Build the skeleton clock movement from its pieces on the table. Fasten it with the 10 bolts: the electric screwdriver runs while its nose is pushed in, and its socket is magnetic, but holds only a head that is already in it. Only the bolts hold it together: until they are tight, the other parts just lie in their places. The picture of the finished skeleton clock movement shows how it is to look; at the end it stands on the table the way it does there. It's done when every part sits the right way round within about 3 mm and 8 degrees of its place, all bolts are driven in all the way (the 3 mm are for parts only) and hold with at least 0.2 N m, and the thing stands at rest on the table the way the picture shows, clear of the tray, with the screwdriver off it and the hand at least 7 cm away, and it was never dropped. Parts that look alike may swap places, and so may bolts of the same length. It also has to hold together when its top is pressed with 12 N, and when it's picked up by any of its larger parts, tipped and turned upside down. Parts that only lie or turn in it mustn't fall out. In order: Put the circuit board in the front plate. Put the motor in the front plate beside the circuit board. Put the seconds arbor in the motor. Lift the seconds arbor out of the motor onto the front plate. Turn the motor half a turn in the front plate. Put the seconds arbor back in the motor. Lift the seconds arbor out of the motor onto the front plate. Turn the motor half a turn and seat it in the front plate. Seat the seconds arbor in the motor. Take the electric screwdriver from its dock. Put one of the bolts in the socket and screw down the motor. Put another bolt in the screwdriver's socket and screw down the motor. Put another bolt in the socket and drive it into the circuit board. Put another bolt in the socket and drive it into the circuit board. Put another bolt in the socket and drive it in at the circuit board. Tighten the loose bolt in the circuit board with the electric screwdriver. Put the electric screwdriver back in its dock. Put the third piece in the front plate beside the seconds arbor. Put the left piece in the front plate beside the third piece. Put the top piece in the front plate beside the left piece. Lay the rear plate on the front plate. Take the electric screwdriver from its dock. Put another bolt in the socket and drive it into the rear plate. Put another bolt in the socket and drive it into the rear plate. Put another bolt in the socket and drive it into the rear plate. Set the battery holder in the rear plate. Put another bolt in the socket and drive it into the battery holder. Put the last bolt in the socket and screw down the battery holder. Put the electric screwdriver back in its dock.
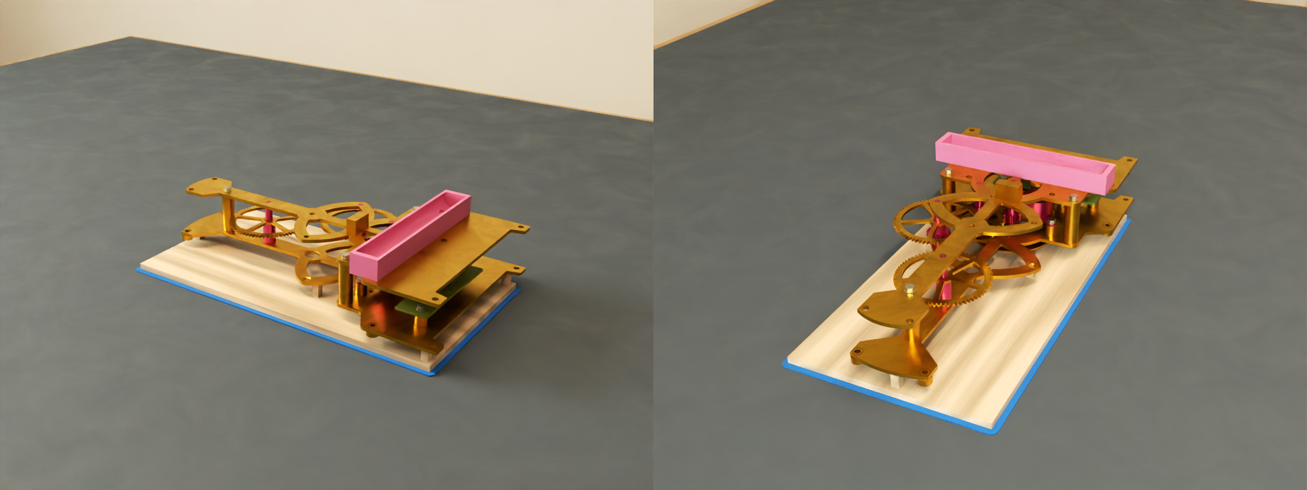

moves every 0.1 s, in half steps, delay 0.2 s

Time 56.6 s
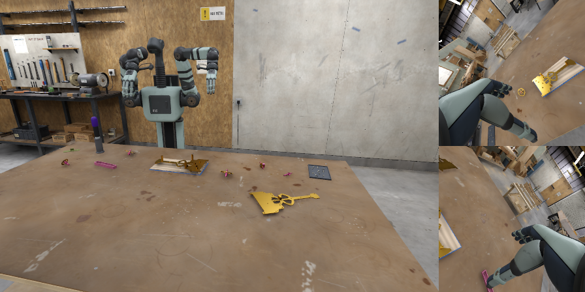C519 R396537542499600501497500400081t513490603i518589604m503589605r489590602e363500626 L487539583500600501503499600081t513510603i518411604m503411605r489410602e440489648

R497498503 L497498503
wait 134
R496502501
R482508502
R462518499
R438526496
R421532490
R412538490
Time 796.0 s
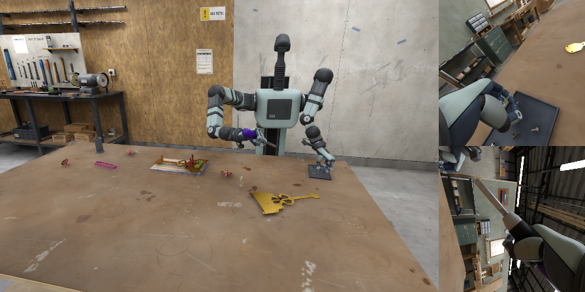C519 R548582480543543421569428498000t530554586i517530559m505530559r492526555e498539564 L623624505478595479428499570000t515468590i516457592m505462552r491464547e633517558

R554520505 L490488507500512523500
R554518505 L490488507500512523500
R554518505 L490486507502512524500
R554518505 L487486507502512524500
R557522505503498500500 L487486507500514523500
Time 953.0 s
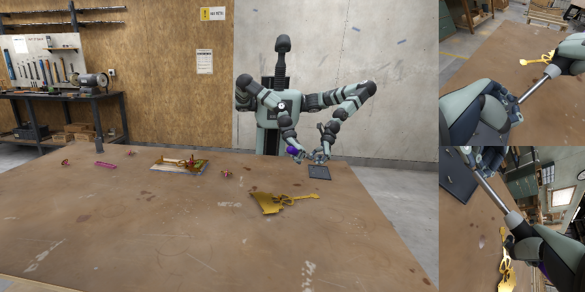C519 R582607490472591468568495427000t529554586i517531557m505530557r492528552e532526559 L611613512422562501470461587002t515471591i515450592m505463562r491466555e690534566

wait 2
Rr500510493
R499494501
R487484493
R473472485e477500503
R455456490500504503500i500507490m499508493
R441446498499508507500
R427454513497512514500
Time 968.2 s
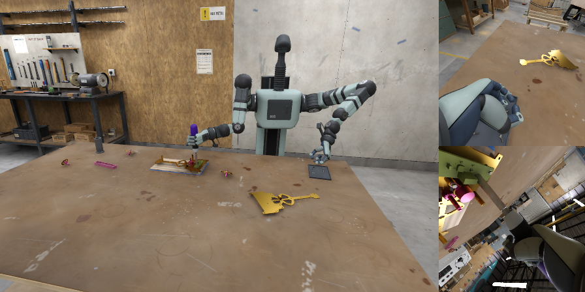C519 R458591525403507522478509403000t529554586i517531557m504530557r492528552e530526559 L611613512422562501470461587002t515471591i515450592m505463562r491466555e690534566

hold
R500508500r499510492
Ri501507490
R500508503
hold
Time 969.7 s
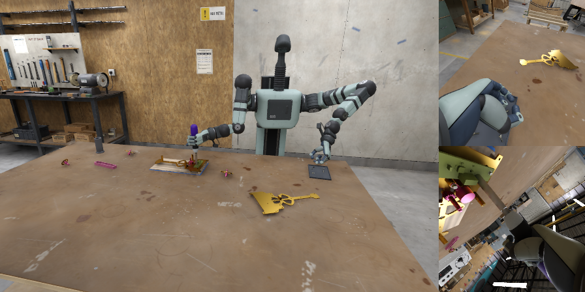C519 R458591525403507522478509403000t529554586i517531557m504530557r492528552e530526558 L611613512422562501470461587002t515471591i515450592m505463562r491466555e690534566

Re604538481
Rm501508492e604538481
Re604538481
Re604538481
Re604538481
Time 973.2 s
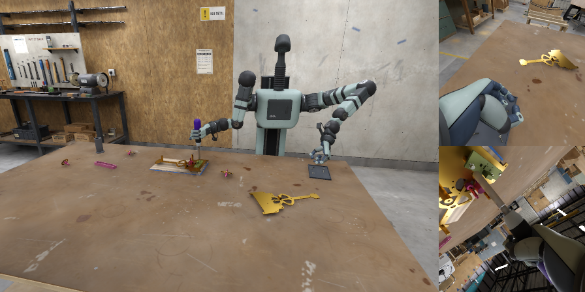C519 R460587535400505505495509401000t529554586i517531558m504530557r493528552e535522560 L611613512422563501470461587002t515471591i515450592m505463562r491466555e690534566

R500498503r499510492
Rm501507492
hold
Ri501506489
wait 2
Rm500508492r498510493
hold
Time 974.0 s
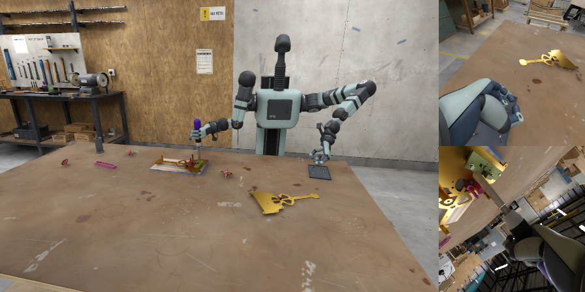C519 R460587535400505505495509401000t529553587i517531557m505530557r492527552e535522560 L611613512422563501470461587002t515471591i515450592m505463562r491466555e690534566

R503498503
R506498503e518506498
R506500503
Re518510495
R501502504
hold
Rm499508493r500510493
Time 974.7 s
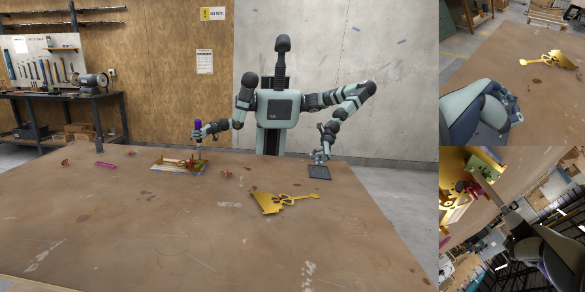C519 R461587535400505505495509401000t529553587i517531557m505530557r492527552e539523559 L611613512422563501470461587002t515471591i515450592m505463562r491466555e690534566

R500500503
hold
R500502500
hold
R500500503m500508492
R500500506
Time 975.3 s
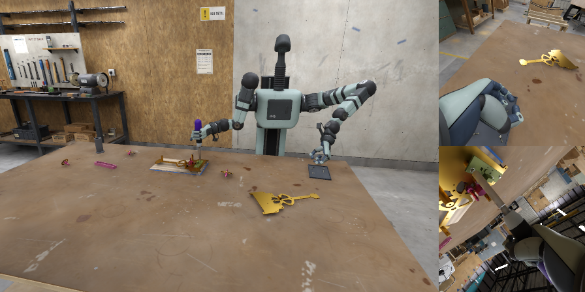C519 R461588535400505505495509401000t529553587i517531557m504530557r492528552e539524559 L611613512422563501470461587002t515471591i515450592m505463562r491466555e690534566

hold
R500500503
Rm501508492
R500500503
hold
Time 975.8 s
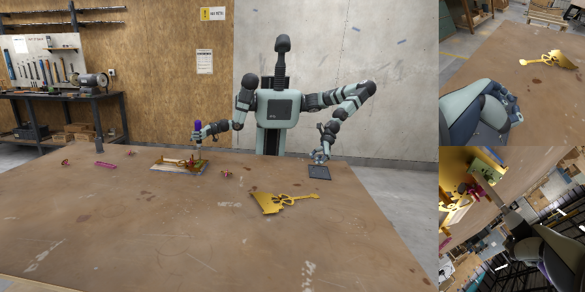C519 R461588536400505505495509401000t529553587i517531557m505530557r492528552e539525559 L611613512422563501470461587002t515471591i515450592m505463562r491466555e690534566

R500500503
Ri500507490
R500500503r499510492
R500502503
R500498503
hold
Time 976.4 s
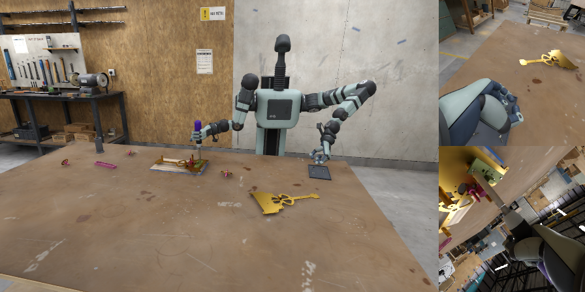C519 R461589536400505505495509401000t529553586i516531557m505530557r492527552e538525558 L611613512422562501470461587002t515471591i515450592m505463562r491466555e690534566

hold
Rm499508493
hold
Ri501507490
hold
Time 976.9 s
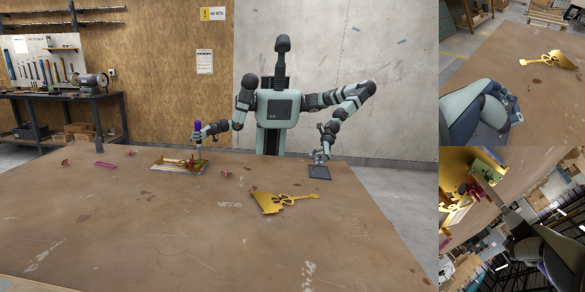C519 R461589536400505505495509401000t529553586i516531557m504530557r492527552e538525559 L611613512422563501470461587002t515471591i515450592m505463562r491466555e690534566

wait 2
R501500501
hold
R503500503m501508492r498510493
hold
R501500504
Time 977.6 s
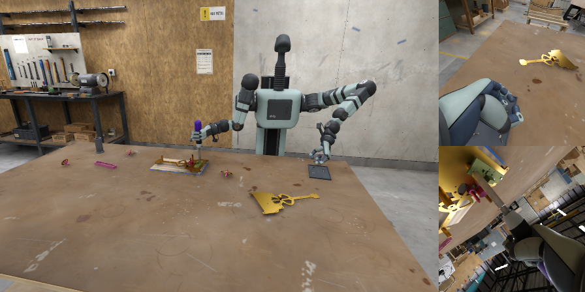C519 R461589535400505505495509401000t529553587i517531557m504530557r492527552e539525558 L611613512422563501470461587002t515471591i515450592m505463562r491466555e690534566

R500500506
hold
R499498504r500511493
R497498503
hold
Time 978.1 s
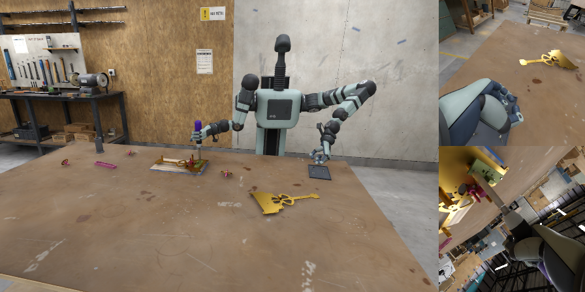C519 R461589536400505505495509401000t529553586i517531557m505530557r492527552e539525558 L611613512422562501470461587002t515471591i515450592m505463562r491466555e690534566

R499498501
R500498500
R503498500
hold
R503498503m499508492
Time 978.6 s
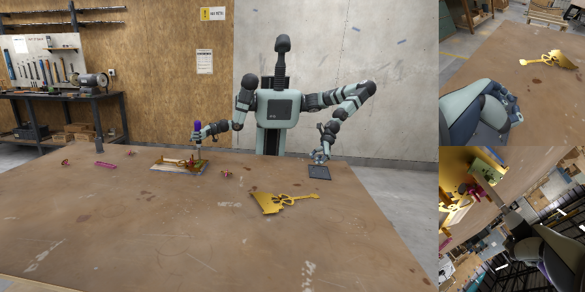C519 R461589535400505505495509401000t529553586i517531558m505530557r492528552e538525558 L611613512422563501470461587002t515471591i515450592m505463562r491466555e690534566

R504500504
hold
R503500506i501507489
R500500506
R497498503
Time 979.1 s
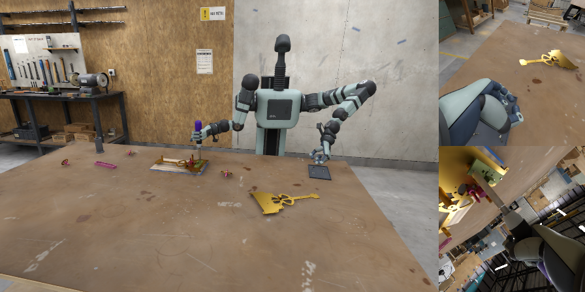C519 R461589536400505505495509401000t529553586i517531558m504530557r492528552e539525558 L611613512422563501470461587002t515471591i515450592m505463562r491466555e690534566

Rm501508492
Rr498510492
hold
hold
hold
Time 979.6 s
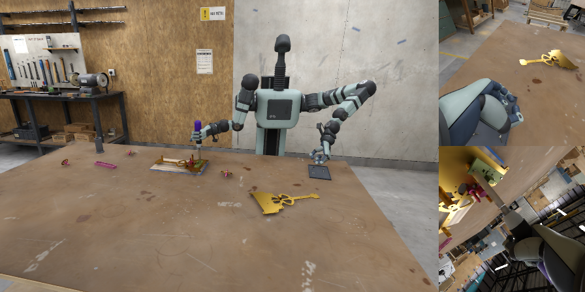C519 R461589536400505505495509401000t529553587i517531557m505530557r492527552e539525558 L611613512422563501470461587002t515471591i515450592m505463562r491466555e690534566

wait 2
Rr499510493e561526492
Re561526492
Rm500508493e561526492
Rr500510493e561526492
Re561526492
Re561526492
Re561526492
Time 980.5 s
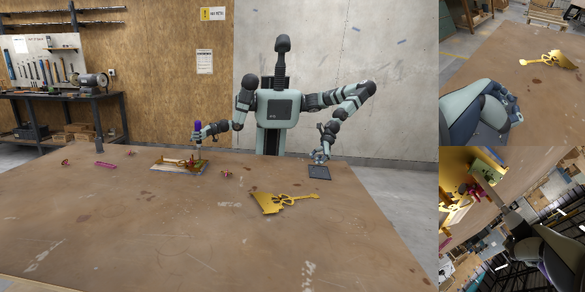C519 R461589536400505505495509401000t529553587i517531557m505530557r492528552e539525558 L611613512422563501470461587002t515471591i515450592m505463562r491466555e690534566

Re561526492
Re561526492
hold
Rm499508492
hold
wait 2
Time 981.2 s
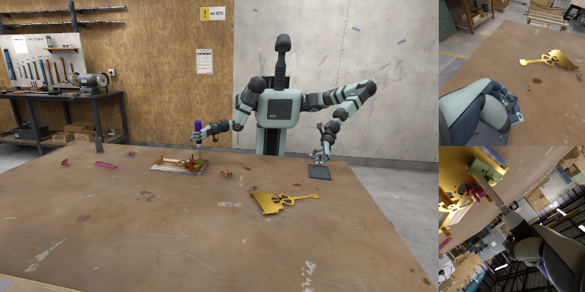C519 R461589536400505505495509401000t529553587i517531557m504530557r492528552e547529557 L611613512422562501470461587002t515471591i515450592m505463562r491466555e690534565

hold
Rm500508492r499510492
hold
Ri501507490
hold
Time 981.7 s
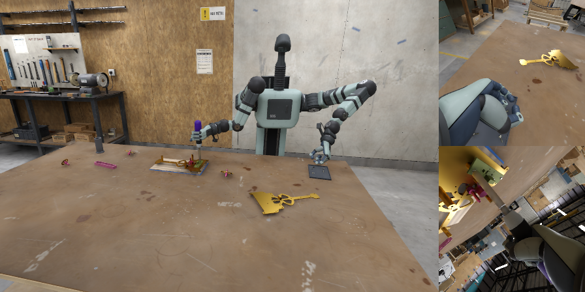C519 R461589536400505505495509401000t529553587i517531557m504530557r492527552e547529557 L611613512422562501470461587002t515471591i515450592m505463562r491466555e690534565

Rm501508492
hold
hold
hold
hold
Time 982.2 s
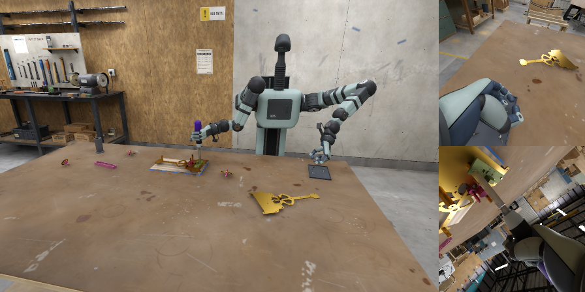C519 R461589536400505505495509401000t529553587i517531557m505530557r492527552e547528557 L611613512422563501470461587002t515471591i515450592m505463562r491466555e690534565

Rm500508493
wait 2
Rr498510493
R501500501
R501504501
R500508503
R500510503
R501512504
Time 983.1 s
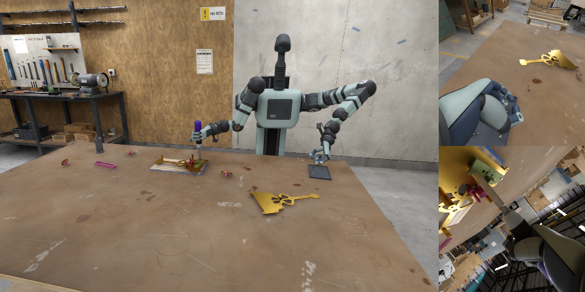C519 R461589535400505505495509401000t529553587i517531557m505530557r492527552e547529557 L611613512422563501470461587002t515471591i515450592m505463562r491466555e690534565

R500510503r500510493
R500510503
Rm500508492
hold
R500508503
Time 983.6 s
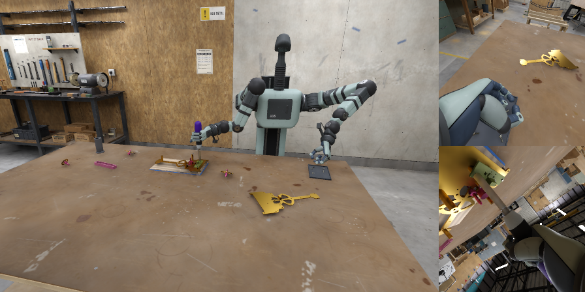C519 R461590536400505505495509401000t529553587i517531558m505530557r492528552e546530556 L611613512422562501470461587002t515471591i515450592m505463562r491466555e690534565

hold
R500510503
hold
hold
hold
